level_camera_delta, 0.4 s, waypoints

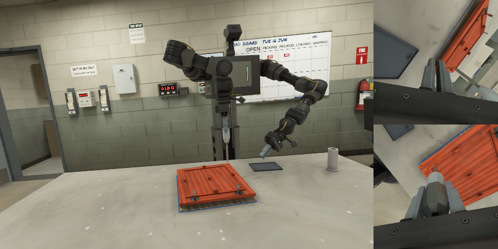R 180 176 859, 0 100 0, -27 0 -96, 34. L 365 340 866, -74 63 -26, -51 -76 -40, 5. Base. Camera 428, -1 16 99, 100 9 0

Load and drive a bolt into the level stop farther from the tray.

R501498500500500500490 L525504517567435493502 B500500500
